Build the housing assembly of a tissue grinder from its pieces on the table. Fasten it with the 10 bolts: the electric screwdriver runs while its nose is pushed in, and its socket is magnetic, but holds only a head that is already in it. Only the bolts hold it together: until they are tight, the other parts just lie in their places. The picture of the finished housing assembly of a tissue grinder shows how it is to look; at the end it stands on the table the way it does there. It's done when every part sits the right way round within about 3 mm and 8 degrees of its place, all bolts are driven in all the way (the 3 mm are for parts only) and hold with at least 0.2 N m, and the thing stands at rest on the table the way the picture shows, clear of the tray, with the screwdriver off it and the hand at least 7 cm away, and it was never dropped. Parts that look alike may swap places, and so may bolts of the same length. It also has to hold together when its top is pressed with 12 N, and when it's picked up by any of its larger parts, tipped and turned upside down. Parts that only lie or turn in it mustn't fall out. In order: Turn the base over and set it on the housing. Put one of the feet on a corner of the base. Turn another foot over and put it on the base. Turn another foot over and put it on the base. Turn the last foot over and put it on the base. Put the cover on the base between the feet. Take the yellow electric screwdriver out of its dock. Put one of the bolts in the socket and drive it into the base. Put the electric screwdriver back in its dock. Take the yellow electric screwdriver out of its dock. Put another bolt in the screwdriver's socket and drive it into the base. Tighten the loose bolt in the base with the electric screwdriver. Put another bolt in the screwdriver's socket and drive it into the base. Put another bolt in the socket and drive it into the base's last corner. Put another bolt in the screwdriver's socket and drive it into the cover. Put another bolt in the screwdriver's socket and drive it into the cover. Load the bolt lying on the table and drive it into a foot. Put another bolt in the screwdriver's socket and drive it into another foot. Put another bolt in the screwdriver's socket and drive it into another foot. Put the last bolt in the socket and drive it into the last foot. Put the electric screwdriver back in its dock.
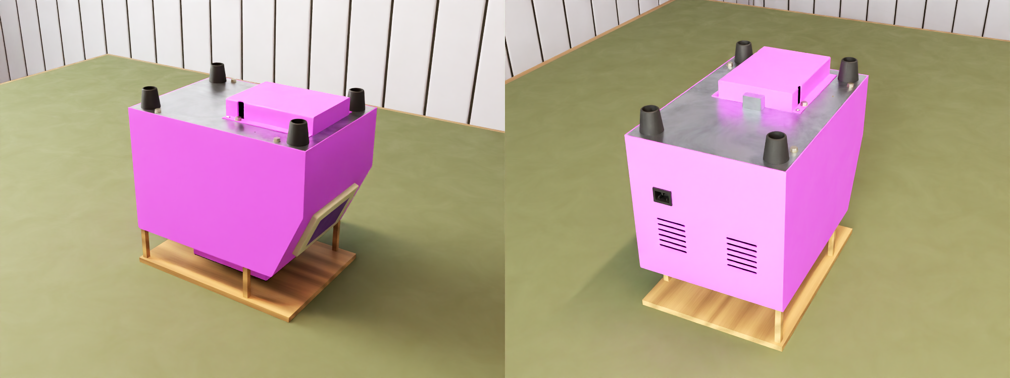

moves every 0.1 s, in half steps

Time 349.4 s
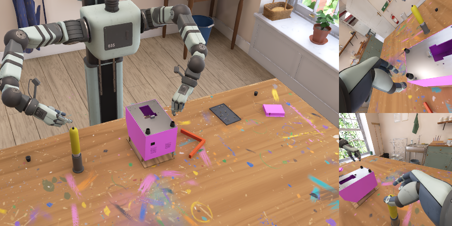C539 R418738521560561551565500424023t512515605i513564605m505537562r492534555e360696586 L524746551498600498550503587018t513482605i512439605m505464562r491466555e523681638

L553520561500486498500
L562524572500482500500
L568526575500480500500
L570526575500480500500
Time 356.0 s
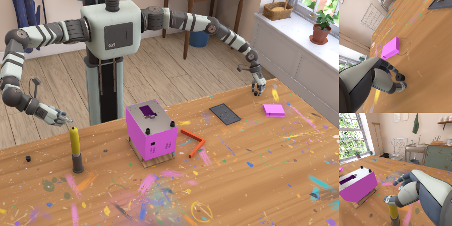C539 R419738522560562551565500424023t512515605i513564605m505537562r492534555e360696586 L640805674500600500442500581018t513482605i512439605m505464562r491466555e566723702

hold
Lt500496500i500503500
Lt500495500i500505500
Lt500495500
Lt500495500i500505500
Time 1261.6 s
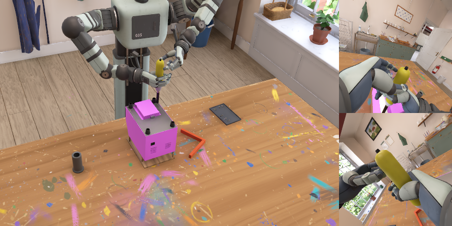C539 R514728585594497534535501406000t512546597i518540604m503536602r490536601e413688605 L506713583417534456454500589029t512489605i513431605m505463562r492466555e568662675

L492502497i500499500
hold
Rr501498499
Lt500498500i500501500
Lt500494500i500505500
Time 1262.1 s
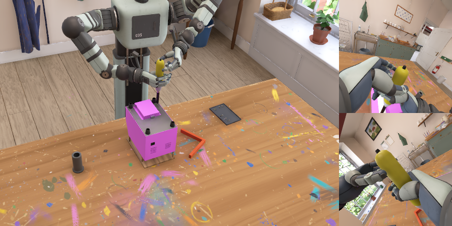C539 R514727585594497535535501406000t512546597i518540604m503536602r490535601e413688605 L504714582417534456454500589030t512490604i513431605m505463563r492466555e567662674

hold
Lt500495500i500505500
Lt501494499i501507499m500500499
Lt502482496i502518496m500500497r500500498
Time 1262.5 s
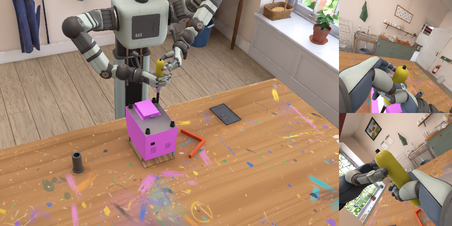C539 R514727586594497535535501406000t512546597i518540604m503536602r491535601e413688605 L504714582417534456454500589019t513482604i513438605m505463562r492466555e567662674

Lt502476493i503524493
Lt503472490i504528490m500500497r500500497
Lt504466486i505533485m500500497
Lr500500498
Lt504464484i506535484m500500497r500500498
Rr500498498 Li506535484r500500498
Lm500500498r500500498
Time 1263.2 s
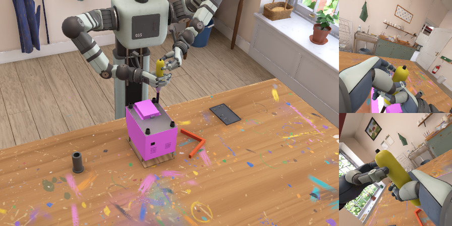C539 R514727586594497535535501406000t512546597i518540604m503536602r490535600e413688605 L505714582417534456454500589015t513480604i513441605m505463556r492466550e567662674

Rr500498499 Lm500500498r500499498
Rr500499500 Lm500500498r500499498
Lm500499498r500499498
hold
Rr501498499 Lr500499499
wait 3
R500506502 L500500502
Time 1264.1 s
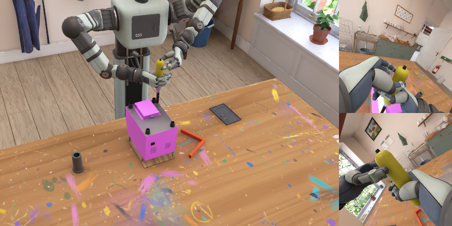C539 R514727586594497534534501406000t512546597i518540604m503536602r490535600e413688605 L505714582417534456454500589016t513480604i513441605m505462553r491464547e567662674

L500502502
R500508502500498500500 L500502502
R500508502 L500502502
L500502502
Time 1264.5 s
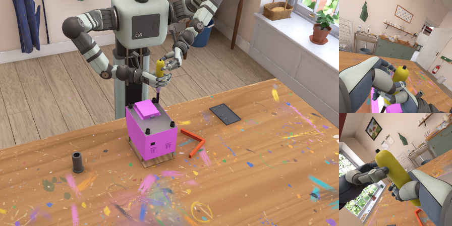C539 R514728586594497535535501406000t512546597i518540604m503536602r490535600e413688605 L505714582417534456454500589016t513480604i513441605m505462553r491464547e567662674

L500502502
R500508502
hold
hold
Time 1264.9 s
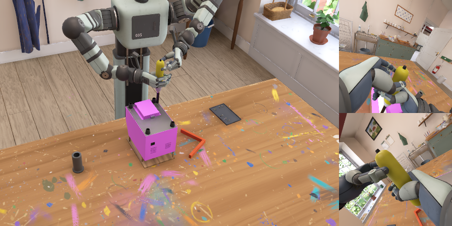C539 R514728586594497535535501406000t512546597i518540604m503536602r490535600e413689605 L505714582417534456454500589016t513480604i513441605m505462553r491464547e568662674

L500502502
hold
hold
R498506502
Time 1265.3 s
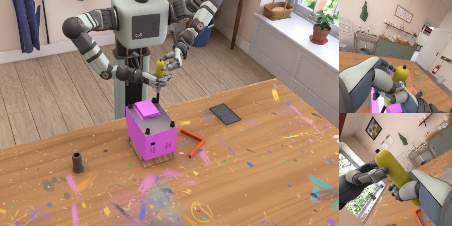C539 R514728586594497535535501406000t512546597i518540604m503536602r490535600e413689605 L505715582417534456454500589016t513480604i513441605m505462553r491464547e568662673

hold
hold
R498508502 L500502500
hold
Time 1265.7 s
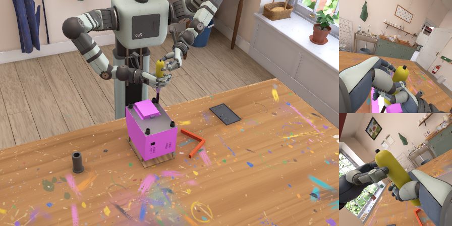C539 R514729586594497535535501406000t512546597i518540604m503536602r490535600e413689605 L505715582417534456454500589016t513480604i513441605m505462553r491464547e568663673

hold
R500506502 L500500502
Rt504518489
R500508502 L500502502
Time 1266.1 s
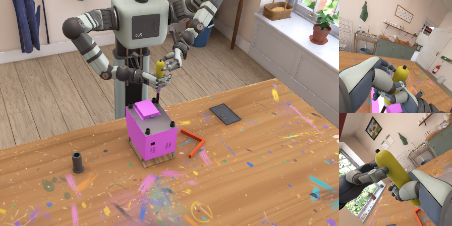C539 R514729586594497535535501406000t512546597i518540604m503536602r490535600e413689605 L505715582417534456454500589016t513480604i513441605m505462553r491464547e568663673

hold
hold
hold
R498508502
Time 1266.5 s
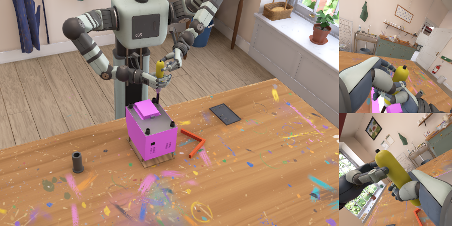C539 R514729586594497535535501406000t512546597i518540604m503536602r490535600e413689605 L505715582417534456454500589016t513480604i513441605m505462553r491464547e568663673

hold
hold
L500502502
hold
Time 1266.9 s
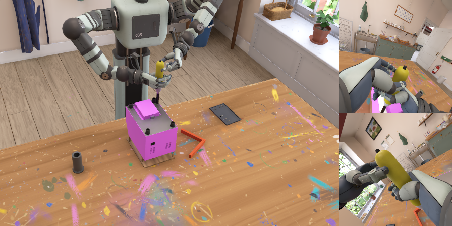C539 R514729586594497535535501406000t512546597i518540604m503536602r490535600e413689605 L505715582417534456454500589016t513480604i513441605m505462553r491464547e568663673

hold
hold
hold
hold
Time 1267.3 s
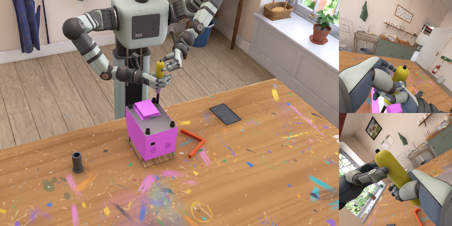C539 R514729586594497535535501406000t512546597i518540604m503536602r490535600e413689605 L505716582417534456454500589016t513480604i513441605m505462553r491464547e568663673

hold
hold
hold
hold
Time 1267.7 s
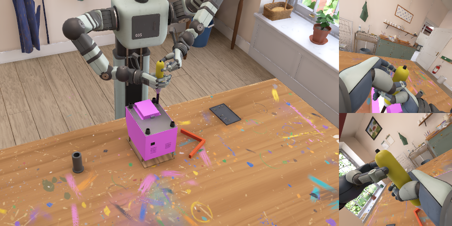C539 R514729586594497535535501406000t512546597i518540604m503536602r490535600e413689605 L505716582417534456453500589016t514480604i513441605m505462553r491464547e568663673

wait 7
L500498500t502463483
R500502500 L500496500
R500500502 L500494502
R498498502 L500494502t501475491i503524491
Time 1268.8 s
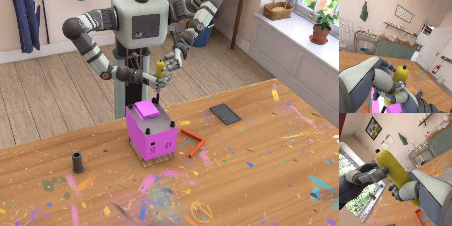C539 R514729586594497535535501406000t512546597i518540604m503535602r490535600e413689605 L505715582417534456454500589016t513480604i513441605m505462553r491464547e568663673

R498498502 L498494502t501494499i501506499
L500494502t500501500i501500500
R500500502 Li501500500
Lt500501500i500500499
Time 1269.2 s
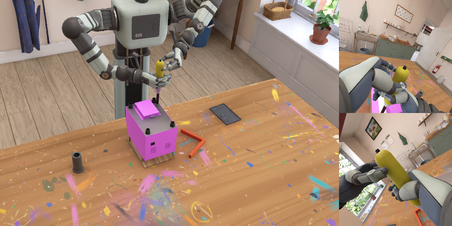C539 R514728586594497535535501406000t512546597i518540604m503535602r490535600e413689605 L505715582417534456454500589019t513482604i513439605m505462553r491464547e568662674

Li500500499
Rr500499500 L502496504t500503499i500497500
L511494509t500508500i500492501m500501503r500501503
L524490516t500509500i500489501m500500505r500502505
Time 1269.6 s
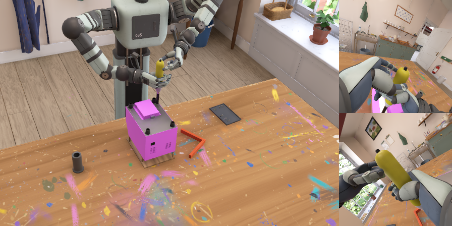C539 R514728585594497535535501406000t512546597i518540604m503535602r490535601e413689605 L506714583417534456454500589027t513488604i513433605m505463555r492465549e568662675

Rr501498499 L541484522t500508500m500500505r500502506
L554478530t500504500i499497500m500500505r500501505
L562472536m500501504
L562474538i500501500m500501503r500500502e547508559
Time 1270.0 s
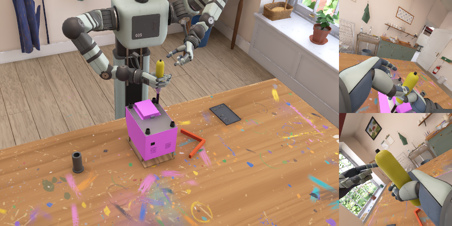C539 R514728586594497535535501406000t512546597i518540604m503535602r490535600e413689605 L518709589417534456453500589035t513493604i512428606m505463561r492466555e576662685

L551478529i500501500m500500502
L534486518
L515492508
L502498504
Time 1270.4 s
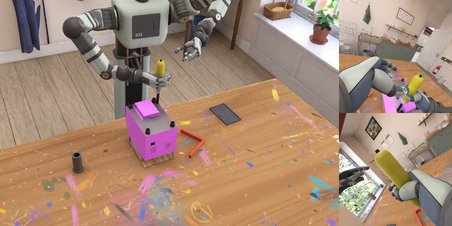C539 R514729586594497535535501406000t511546597i518540604m503535602r490535600e413689605 L524706592417534456454500589035t513493604i513428606m505463562r492466555e581663693

hold
hold
hold
hold
hold
hold
hold
hold
hold
hold
hold
Rt504517490
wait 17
Rr501497499
hold
hold
Rr500498499
hold
hold
hold
hold
hold
hold
hold
Rr501497498
hold
Rr501498499
hold
Rr500499500
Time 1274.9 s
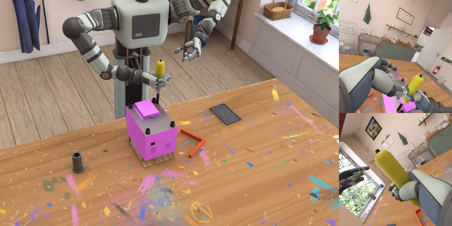C539 R514729586594497535535501406000t512546597i518540604m503535602r490534600e413689605 L524706592417534456454500589035t513493604i513428606m505463562r492466555e581663693

hold
hold
Rr501498499
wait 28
Ri498483491
hold
hold
hold
hold
hold
hold
hold
hold
hold
R498500502
hold
hold
hold
hold
hold
hold
hold
hold
hold
hold
hold
Rr500499499
hold
hold
hold
hold
hold
hold
hold
hold
hold
hold
hold
hold
hold
hold
hold
hold
hold
hold
Rr500499500
hold
hold
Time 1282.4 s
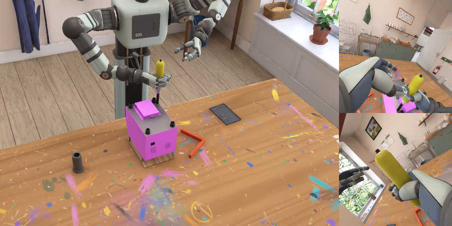C539 R514729586594497535535501406000t511546597i518540604m503535602r491535600e413689605 L524706592417534456454500589035t513493604i513428606m505463562r492466555e581663693

Ri498482490
hold
hold
Ri498483491
hold
hold
hold
hold
hold
hold
Rr501498499
hold
hold
hold
Rr500499499
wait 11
Rr499500500
hold
hold
Rr501499500
Rr501498500
hold
hold
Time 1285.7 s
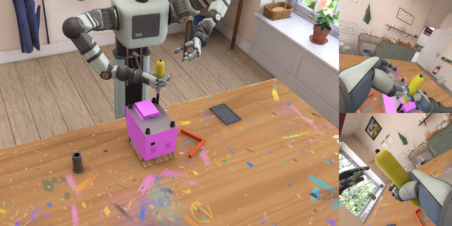C539 R514729586594497535535501406000t511546597i518540604m503535602r490536601e413689605 L524706592417534456454500589035t513493604i513428606m505463562r492466555e581663693

Rr501498499
hold
hold
hold
hold
hold
hold
hold
hold
hold
Rr500498498
hold
Rr500499499
hold
Rr500501501
hold
hold
Rr500498499
hold
hold
hold
hold
hold
hold
hold
hold
hold
hold
hold
hold
hold
Rt504516491
hold
Rr501499500
hold
hold
hold
Rr500498499
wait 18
Lt500502501i500497500
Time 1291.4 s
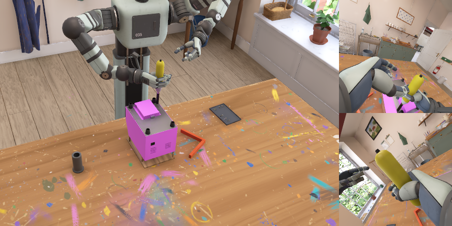C539 R514729586594497535535501406000t511546597i518540604m503535602r490535600e413689605 L524706592417534456454500589035t513493604i513428606m505463562r492466555e581663693

Rt503516491 Lt500507501i500491500
Lt500513500i500486499
Lt500514498i500487498
Lt500510498i500492498
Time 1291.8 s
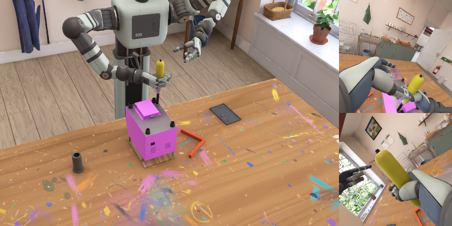C539 R514729586594497535535501406000t511546597i518540604m503535602r490535600e413689605 L524706592417534456454500589056t513507604i512413604m505463562r492466555e581663693

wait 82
Rt502516492
hold
Rt502516491
hold
hold
hold
L502502502500504498500t500492501i500509500
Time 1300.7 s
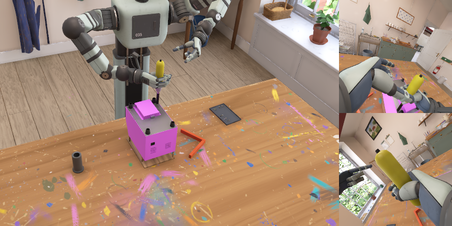C539 R514729586594497535535501406000t511546597i518540604m503535602r490535600e413689605 L524706592417534457454500589060t513510603i512412604m505463562r492466555e581663693

R498498502 L509510505502508496500t500489498i500512496
R498496504498500498500 L519522510503518490500t500487493i500513491
R497492506r501498499 L532536515504528483500t500489488i500510488
R497488506496500498500 L542550518504538477500t500490489i500509492
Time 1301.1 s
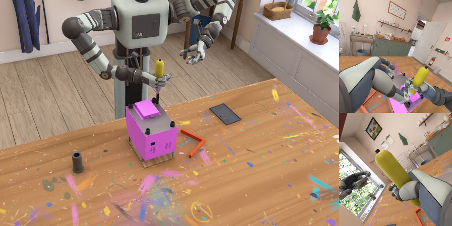C539 R514728586594497535535500406000t511546597i518540604m503535602r490535600e413689605 L529713595415543471469502595035t513494595i513430593m505463562r492466555e584666694

R498480504 L549562521503548474500t500490493i501509496
R498474504498500498500 L553568522503552470500t501489497i502510499
R498476504 L553570524501554468500t501490499i501510500
R498476502 L551570525497554468500t501490500i500505500
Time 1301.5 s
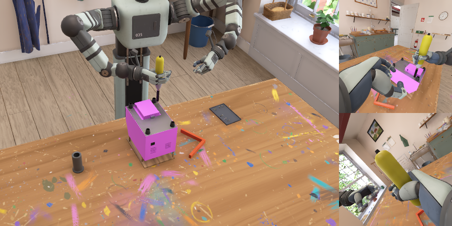C539 R514724586594496535535499406000t511546597i518540604m503535602r491535600e412687606 L541729600422562504508504600016t514481591i514442592m505463562r492466555e587672690

R498476502 L549570525493554471500t501493500i501505500
R498474502 L547572525491554471500t500498500i500502499
R498476502 L547570525487552471500t500499498i502509496m500500499r500500499
R498480502 L547568525483552474500t501491495i503516492m500500497r500500497
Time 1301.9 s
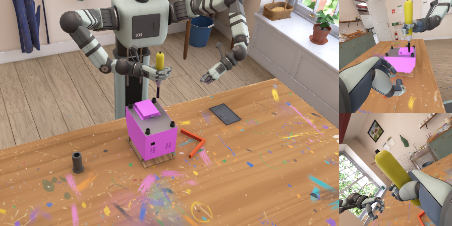C539 R514719586594496535535499406000t511546597i518540604m503535602r491535600e410683607 L553745605443579525547506588008t514476590i516449589m505463561r492466555e586677680

R498486504 L547570529481554474500t502483492i504519490
R498490504 L547572529479554476500t502486494i502510495m500500497r500500498
R498494502r500499499 L547570529476552480500t499507504i497488507m500500502r500500503
L549570529474552483500t499508504m500500502r500500503
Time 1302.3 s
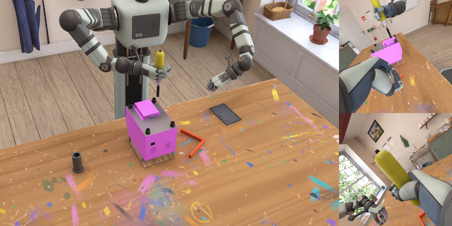C539 R514718586594496535535499406000t511546597i518540604m503535602r491535600e410682608 L565761611468591528578508562000t515470588i516453589m505463560r492466554e584685672

L550570533472554485500i498489505
L550572533472554487500m500500502
L550572533471554491500
L550572531471552495500
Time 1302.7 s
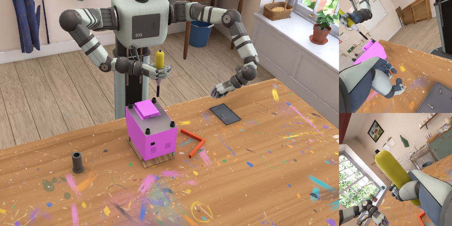C539 R514718586594496535535499406000t511546597i518540604m503535602r491535600e410682608 L576777617485597517597511523008t514476590i515446592m505463562r492466555e584696667

L550572531472550497500
L543570530474544499500
L533568525478536500500
L522564518484524500500
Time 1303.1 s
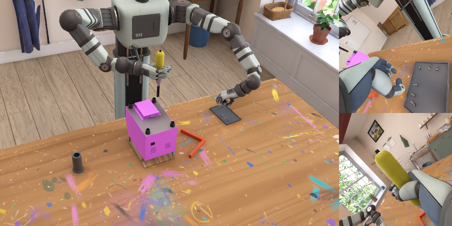C539 R514718586594496535535499406000t511546597i518540604m503535602r491535600e410682608 L585793622489599503599512491009t514476590i515445592m505463562r492466555e586712667

L509554509492512499500
L503544506498506498500
L498528502
Rr500499500 L496514502
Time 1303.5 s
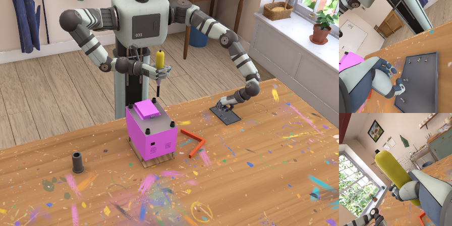C539 R514718586594496535535499406000t511546597i518540604m503535602r490535600e410682608 L587801622489599501599511487009t514476590i515445592m505463562r492466555e585723667

L496504502
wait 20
Rt503515492
hold
hold
L496504502
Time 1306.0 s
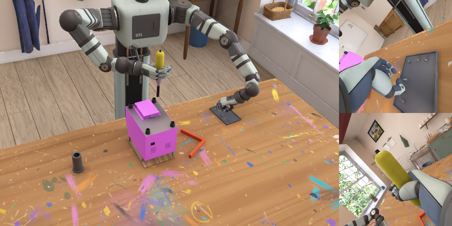C539 R514718586594496535535499406000t511546597i518540604m503535602r490536600e410682608 L587802622489599501599511487009t514476590i515445592m505463562r492466555e585723667

L496510502
L496520500498498500500
L496528500
L496528502
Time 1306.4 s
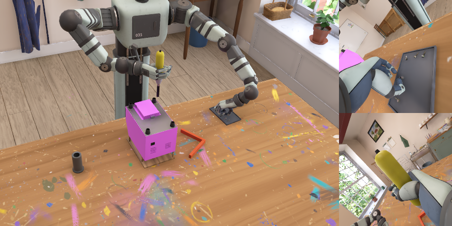C539 R514718586594496535535499406000t511546597i518540604m503535602r490536600e410682608 L586807622489599501599511488009t514476590i515445592m505463562r492466555e584728667

L496522502
L498512502
L498506502
hold
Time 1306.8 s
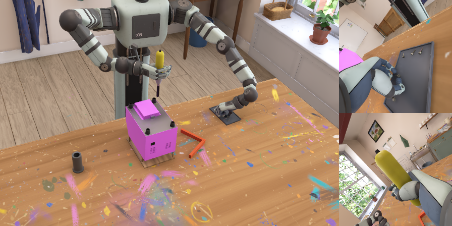C539 R514718586594496535535499406000t511546597i518540604m503535602r490536600e410682608 L586810622489599501599511488008t514475589i515445592m505463562r492466555e583731667

hold
Lt500501502
hold
hold
Lt500502502
hold
Lt500502502
hold
Lt500503502
Lt499503503
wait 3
Lt499504502
Lt499503502i500501500
R504494504 Lt499498501i500503500
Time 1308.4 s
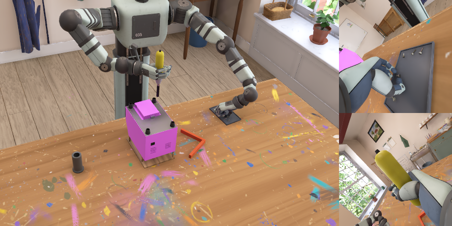C539 R514718586594496535535499406000t511546597i518540604m503535602r490536600e410682608 L586809622490599500599510488008t515475590i515446592m505463562r492466555e583731667

R511490505 Lt500499499i500502499m500500499
R523482508 Lt500496498i501504498m500500497r500500498
R535476508 Lt501495498i501505498
R545468511 L496502504m500500497r500500497
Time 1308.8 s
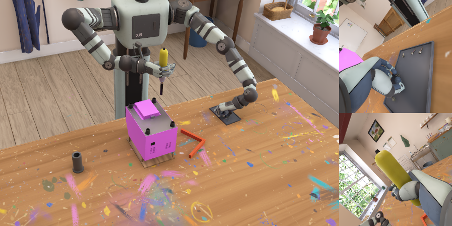C539 R519715587593496535535499406000t511546597i518540604m503535602r490536600e414680608 L586810622489599501599511488002t515471588i515450590m505463560r492466554e583732667

R552462513 Lt500497500i500503499m500500497
R554458514 Lt500498500i500502499r500500498
R556460514 Lt500497500i500503500m500500497r500500498
R556460512 Lr500500498
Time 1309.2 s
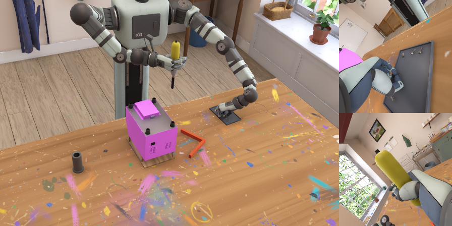C539 R531707590593496536536499407000t511546597i518540604m503535602r490536600e422674610 L586810622489599501599511488000t515468588i516453589m506463557r492466551e583732667

R556460512 Lt500497500i500503500m500500498r500500498
R556458514 Lt500497500m500500498r500499498
R556460514 Li500503499r500499498
R554462512 Li501504499m500499498r500499498
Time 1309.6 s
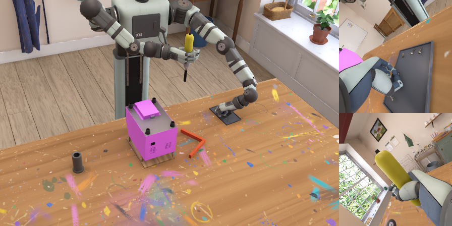C539 R543699592593496536536499407000t511546597i518540604m503535602r490536600e432669613 L586810622489599501599511488000t515466588i516454590m506463554r492465549e583732667

R554460512 Lt501497499
R551462511 Lr500499499
R545468511 Lt500496499
R531476509
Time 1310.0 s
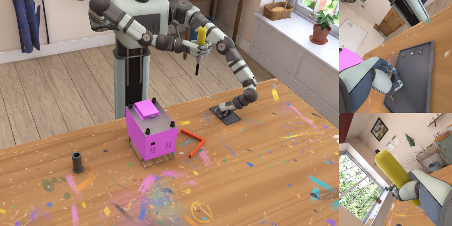C539 R555692594593496536536499407000t511546597i518540604m503535602r490536600e440666616 L586810622489599501599511488000t515466588i516455590m506462553r492464547e583732667

R519482506 Li500504498
R506488503
Lt501497499
hold
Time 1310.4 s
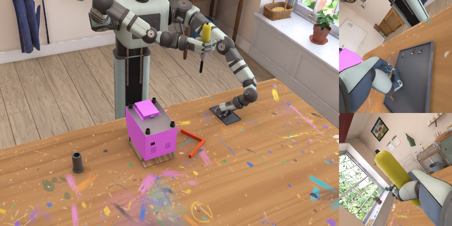C539 R558689595593496535535499406000t511546597i518540604m503535602r490536600e443665617 L586810622489599501599511488000t515466589i516455590m506462553r492464547e583732667

hold
hold
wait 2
L496498502
hold
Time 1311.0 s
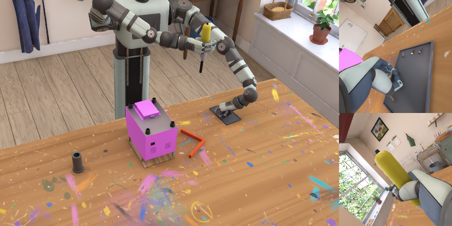C539 R558689595593497535535499406000t511546597i518540604m503535602r490536600e443665617 L586810622489599501599511488000t515466589i516455590m506462553r492464547e583732667

hold
hold
Ri498483491 L494496503
hold
